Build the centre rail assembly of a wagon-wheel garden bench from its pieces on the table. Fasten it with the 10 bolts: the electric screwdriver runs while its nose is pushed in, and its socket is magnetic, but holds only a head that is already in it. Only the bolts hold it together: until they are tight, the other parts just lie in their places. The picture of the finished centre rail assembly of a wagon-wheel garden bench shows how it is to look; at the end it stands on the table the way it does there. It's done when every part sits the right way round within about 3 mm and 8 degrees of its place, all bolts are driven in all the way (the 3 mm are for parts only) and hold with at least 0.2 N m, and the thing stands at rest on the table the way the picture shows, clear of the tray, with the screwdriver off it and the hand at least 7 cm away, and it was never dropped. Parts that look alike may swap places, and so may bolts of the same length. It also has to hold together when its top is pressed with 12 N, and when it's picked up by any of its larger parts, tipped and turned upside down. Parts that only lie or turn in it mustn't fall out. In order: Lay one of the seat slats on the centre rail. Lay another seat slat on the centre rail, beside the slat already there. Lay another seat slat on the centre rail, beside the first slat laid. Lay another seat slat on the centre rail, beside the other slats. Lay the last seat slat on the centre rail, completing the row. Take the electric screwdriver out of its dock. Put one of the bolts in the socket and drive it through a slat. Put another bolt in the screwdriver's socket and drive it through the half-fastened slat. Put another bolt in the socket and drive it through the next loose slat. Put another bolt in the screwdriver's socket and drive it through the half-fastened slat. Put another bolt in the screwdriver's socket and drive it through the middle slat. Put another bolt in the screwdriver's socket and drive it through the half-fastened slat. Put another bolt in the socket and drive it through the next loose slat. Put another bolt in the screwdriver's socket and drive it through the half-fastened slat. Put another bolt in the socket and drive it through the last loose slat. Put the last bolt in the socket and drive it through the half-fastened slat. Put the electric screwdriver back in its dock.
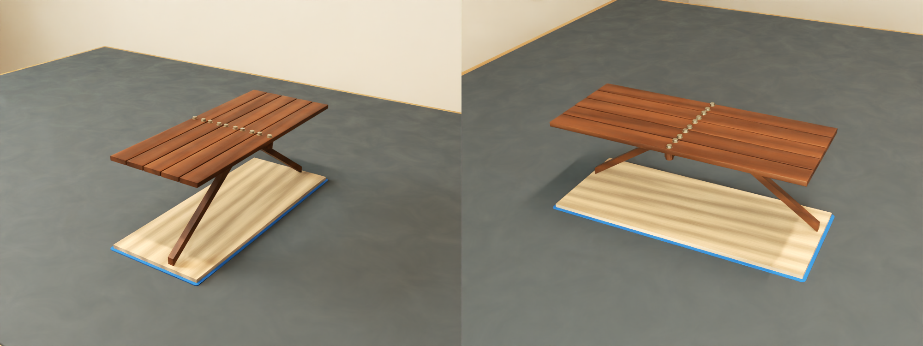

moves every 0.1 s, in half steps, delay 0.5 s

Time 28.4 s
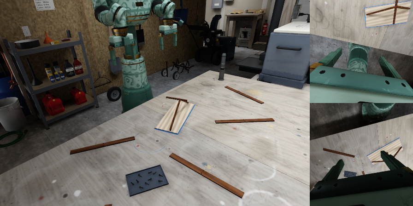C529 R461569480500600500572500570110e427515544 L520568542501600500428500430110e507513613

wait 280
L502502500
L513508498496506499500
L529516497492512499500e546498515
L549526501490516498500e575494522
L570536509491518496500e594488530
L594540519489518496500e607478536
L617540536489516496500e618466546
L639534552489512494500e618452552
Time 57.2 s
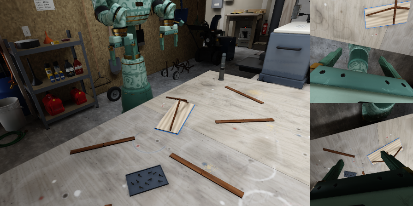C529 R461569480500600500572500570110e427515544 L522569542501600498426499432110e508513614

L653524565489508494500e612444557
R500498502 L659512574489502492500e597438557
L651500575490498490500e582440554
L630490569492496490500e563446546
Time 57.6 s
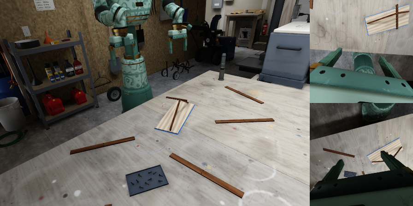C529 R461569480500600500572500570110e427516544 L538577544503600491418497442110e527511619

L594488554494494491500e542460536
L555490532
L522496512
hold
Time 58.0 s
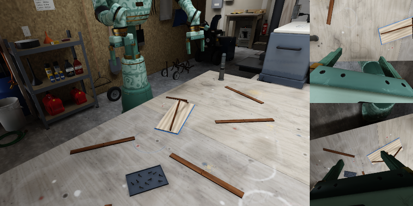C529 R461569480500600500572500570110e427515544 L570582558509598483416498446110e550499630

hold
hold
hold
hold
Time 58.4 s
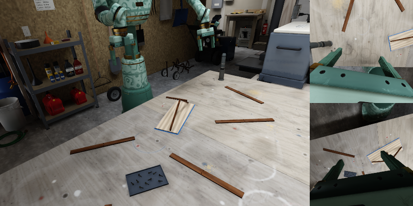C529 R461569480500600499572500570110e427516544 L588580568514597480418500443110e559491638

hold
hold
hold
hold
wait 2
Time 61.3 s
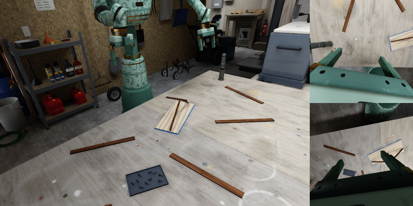C529 R460569478498600495565505576110e427516544 L588580568514597480418500443110e560491638

R520480435463396546500e481500490
R533474433462386554500e480500488
R550468440458380563500e476500487
R568466451452374573500e472500487
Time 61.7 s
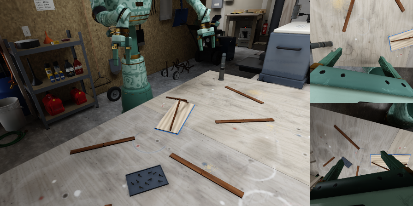C529 R459569468489596475524527593110e424516542 L588580568514597480418500443110e560491638

R585462467446368582500e470498484
R603454482437366590500e467496478
R622432498418368595500
R641402518393368594500
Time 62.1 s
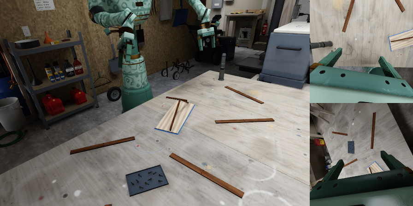C529 R464565454490580441441543569110e421515539 L588580568514597480418500443110e560491637

R652382548376370587500
R639400587376376579500
R606446621380382576500e460460421
R560508639386388579500
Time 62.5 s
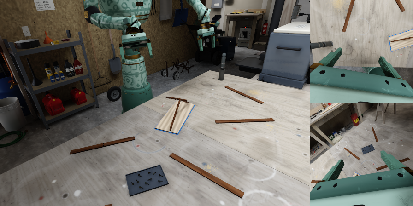C529 R483556448519550416403496475110e415515535 L588580568514597480418500443110e560491638

R506568635389392585500
R453614609396396591500
R415630562412410592500e471436427
R410610512438434582500e488448443
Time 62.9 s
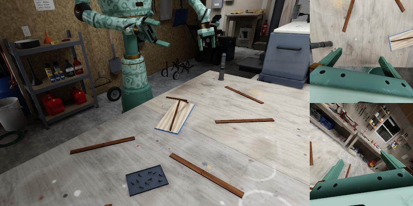C529 R513535460576511436476412458110e407510522 L588580567514597480418500443110e560491638

R429578479461458570500
R446550462475476560500
R455530457484484554500
R457516456487488548500
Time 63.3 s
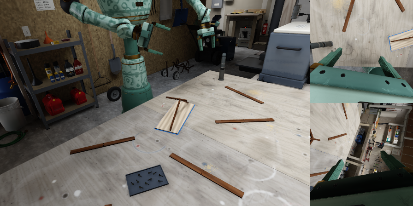C529 R512552485592538488540418541110e399500507 L588580568514597480418500443110e560491638

R458508454488492545500
R459502456488494541500
R463496459492496535500
R464492463492496531500
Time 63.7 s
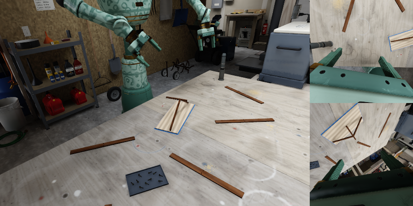C529 R498567481565576495554458573110e399493498 L588580568514597480418500443110e560491638

R470490466491496527500
R476490473492498521500
R481492480495500515500
R486492485496500509500
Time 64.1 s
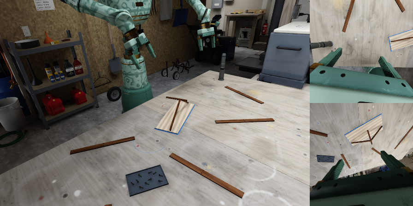C529 R489569471539591491559483579110e403488493 L588580567514597480418500443110e560491638

R493496493499500506500
hold
hold
hold
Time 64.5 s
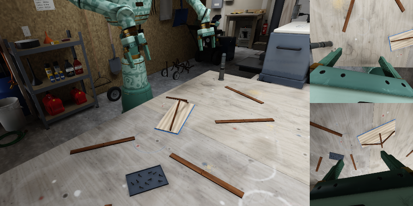C529 R483568465523596486558497581110e406485490 L588580567514597480418500443110e560491638

hold
hold
hold
hold
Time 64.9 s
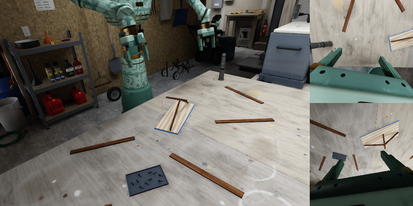C529 R482567463519597486559500581110e407484490 L588580568514597480418500443110e560491638

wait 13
R498498500 L500498502
hold
R500498502 Le505504507
R500498502 L498498500
Re493512493 Le508512512
hold
Re491516492 Le510518514
Re491516492 Le510518514
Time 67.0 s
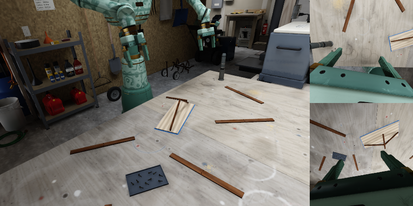C529 R481567463519597486559500581110e407484490 L588580568514597480418500443110e560491638

Re489522492 L500500502500500500500e512522514
Re491518492 Le512518512
R500498500e492520490 Le510522512
Re492522490 Le512522512
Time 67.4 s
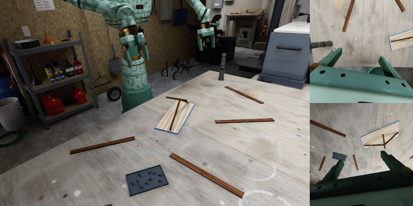C529 R482567463519597486559500581110e406486489 L588580568514597480418500443110e561493640

Re492524490 Le512524512
Re492524490 Le512524512
Re492526490 Le510526510
Re492526490 Le510526510
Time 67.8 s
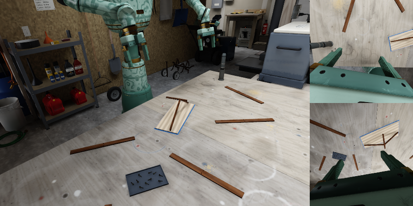C529 R481567463520597486559500581110e404490487 L588580568514597480418500443110e563497642

Re494526491 Le510526510
Re494526491 Le511526508
Re494528491 Le511528508
Re494528491 Le511528508
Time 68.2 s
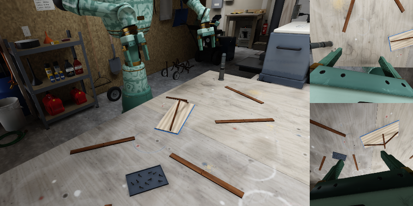C529 R482567463520597486559500581110e402495485 L588580568514597480418500443110e566502645

Re496528491 Le511528506
Re496528491 Le511526506
Re498526491 Le511526506
Re498526491 Le509526504
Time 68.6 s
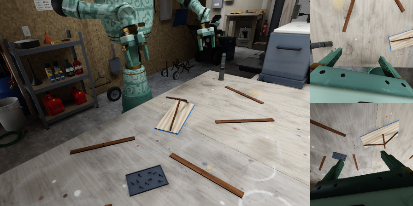C529 R481567463520597485559500581110e400501483 L588580568514597480418500443110e568507647

Re498524491 Le509526504
Re499524492 Le510524502
Re499522494 Le508522501
R500500500e499520494 L500500500e508520501
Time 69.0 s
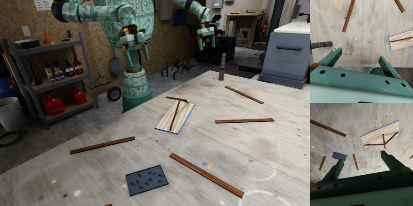C529 R481567463520597485559500581110e399507481 L588580568514597480418500443110e570513649

Re499520494 Le508520501
hold
Re501516496 L500500500e506516501
R500500500
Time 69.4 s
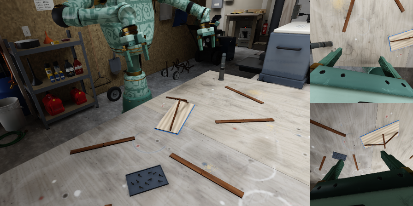C529 R482567463520597485559500581110e398512479 L588580568514597480418500443110e572519650

Re501518496 Le506518501
hold
L498504502
R500500500
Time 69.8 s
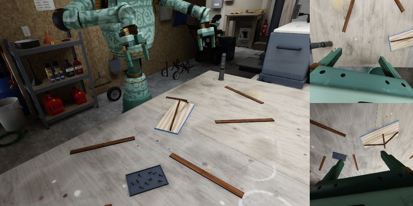C529 R482566463520597486559500581110e398516478 L588579567514597480418500443110e574522650

Le502508498
hold
hold
hold
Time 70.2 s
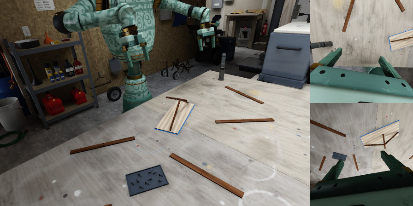C529 R482567463520597485559500581110e398519477 L588580568514597480418500443110e575525651

hold
hold
L500500500
hold
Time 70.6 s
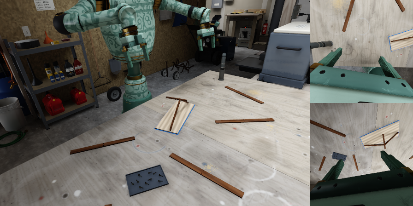C529 R482567463520597486559500581110e398520477 L588580568514597480418500443110e575526651

hold
R500498502
hold
L500498500
hold
Re498508498 Le504508501
R498498500
Re501514496 Le506514501
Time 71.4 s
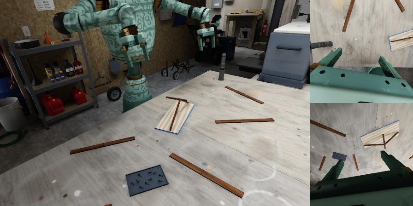C529 R482567463520597486559500581110e399519477 L588580568514597480418500443110e575526651

R500496500 L500496500
Re501518494 Le506518499
Re501518492 Le508520499
Re501522492 Le508524499
Re503518492 Le508518499
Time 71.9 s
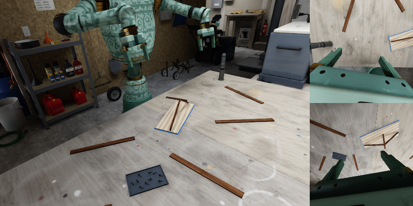C529 R481567463519597486559500581110e398521477 L588580568514597480417500444110e575527651

Re503520492 Le509520498
Re503524492 Le509524498
Re506524491 Le509524498
R500498500e506524491 Le511524496
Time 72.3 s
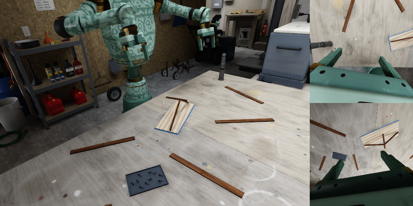C529 R481567463520597486559500581110e399524476 L588580568514597480417500444110e577531651

Re506524491 Le511524496
Re506524491 L500498500e511524496
Re508524489 Le511526494
Re508524489 Le511528494
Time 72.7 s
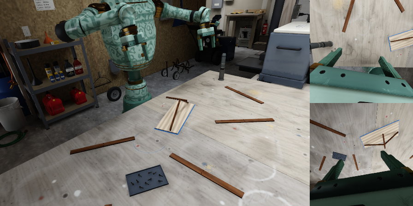C529 R481567463520597485559500581110e399528474 L588580567514597480418500443110e579535650

Re508524489 Le511526494
Re508524489 Le512524492
Re510524490 Le512524492
Re510524490 Le512524492
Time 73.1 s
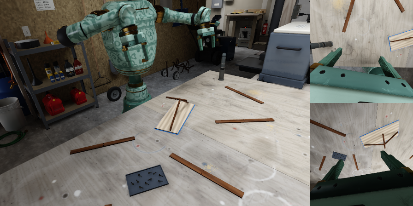C529 R482567463520597485559500581110e401533472 L588580567514597480418500443110e581540649

Re510522490 Le512524492
Re510520492 Le512524492
Re510518492 Le510522492
Re508518491 Le510520492
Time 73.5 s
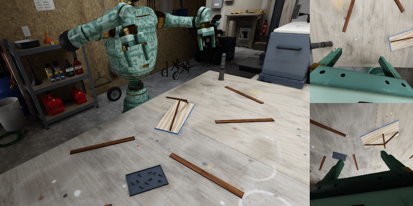C529 R482567463520597485559500581110e402539470 L588580567514597480418500443110e583546648

Le510518492
R500502500 Le510518492
hold
Re505512495 L500502502e507514493
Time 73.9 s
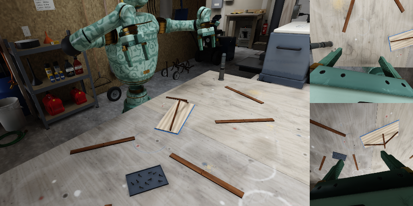C529 R482567463520597485559500581110e404543468 L588580567514597480418500443110e585551646

hold
Re507514495 Le507514493
R500500500
L498504500
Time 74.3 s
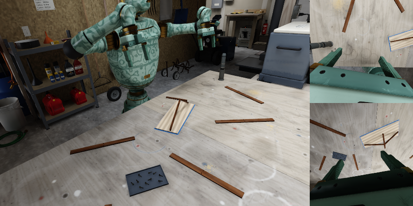C529 R482567463520597485559500581110e406547466 L588579567514597480418500443110e587555644

Le503506496
R498502502 L498502502
hold
hold
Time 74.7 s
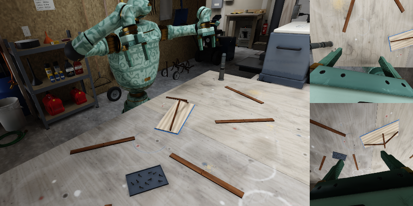C529 R482566463520597485559500581110e407549466 L588579567514597480418500443110e589557643

hold
hold
hold
L500500500
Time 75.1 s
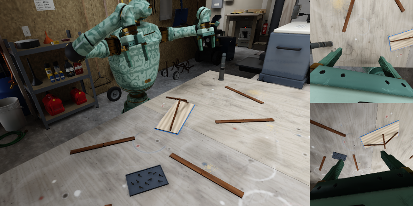C529 R481567463520597485559500581110e408550465 L588580568514597480418500443110e589559643

hold
hold
hold
hold
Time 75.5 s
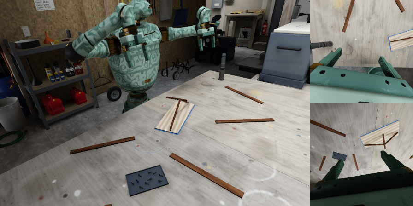C529 R481567463520597485559500581110e408550465 L588580567514597480418500443110e589558643

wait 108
R496506497500496500500
R491520492502492500500
R483538485504488501500
R474554477506482503500
R467568470508476503500
R464580465508474503500
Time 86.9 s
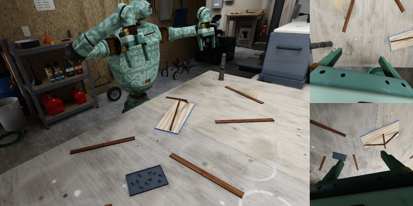C529 R482567463520597486559500581110e408550465 L588580567514597480418500443110e589559643

R463584461506472503500
R461584458504472503500
R459584458502472502500
R459582460501474504460
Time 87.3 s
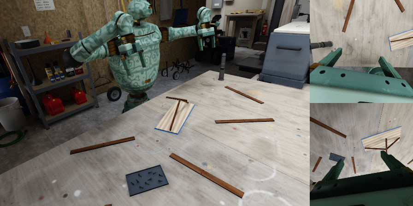C529 R477577459519598491549498587110e404556466 L588580567514597480418500443110e589559643

R459578460499474504460
R458578462497472504460
R458580462497470506475
R456586461495470507500
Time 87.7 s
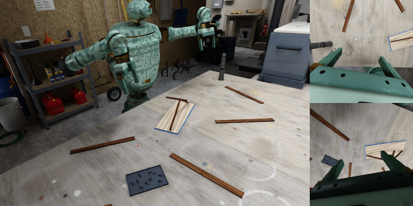C529 R469595451518598499530495595110e395565469 L588580567514597480418500443110e589559643

R458590462494470509500
R457590459494468511500
R460584462494468511500
R461574466494470511500
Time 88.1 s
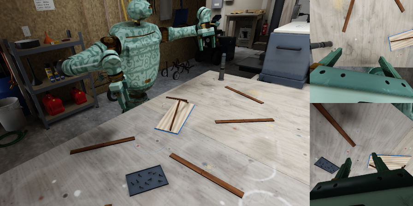C529 R460612442515599503511495599048e389569472 L588580567514597480418500443110e589559643

R470558474494474509500
R479538482495480507500
R490520490
R496506497498496502500
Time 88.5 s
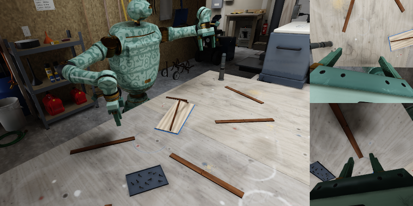C529 R451632434507600503488498599046e388573473 L588580567514597480418500443110e589559643

hold
R500498500
hold
hold
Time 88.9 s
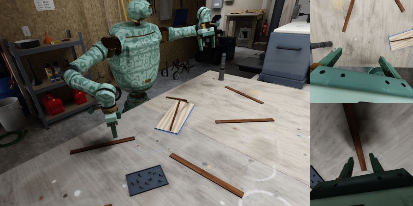C529 R445643429500600500471500596046e389578474 L588580567514597480418500443110e589559643

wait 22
R500500500500500500496
R500510500500502500500
R498520498500502500493
R499528496500502500500
R499530496500502500500
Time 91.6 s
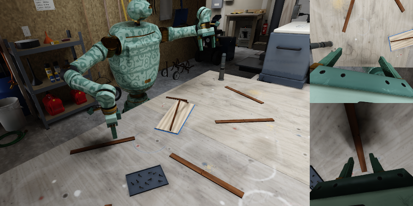C529 R445643428500600500470500595046e389578474 L588580567514597480418500443110e589559643

R499528496500502500500
R498526498500502500500
R500524500
R502520502500500500503
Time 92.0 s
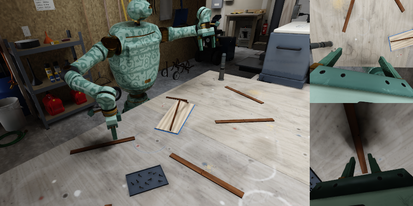C529 R445646428500600500471500596037e390579474 L588580567514597480418500443110e589559643

R502512502
R500504502498500500495
hold
hold
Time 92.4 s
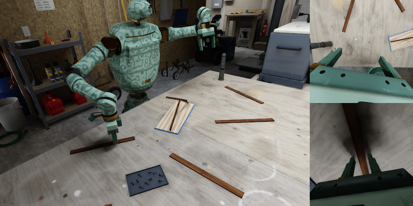C529 R445652427500600500473500596037e391582473 L588580567514597480418500443110e589559643

hold
hold
hold
hold
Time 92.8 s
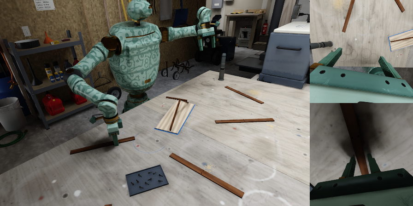C529 R445655427500600499473500596035e392583474 L588580567514597480418500443110e589559643

hold
hold
hold
hold
hold
R500500500
R498504500
R498506500
R500500500
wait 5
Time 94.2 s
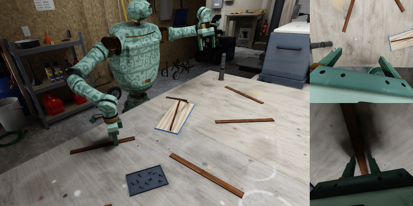C529 R445655427500600500473501596035e392583474 L588580568514597480418500443110e589559643

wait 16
R498498500
hold
R498496500
R500496502500500500474
hold
hold
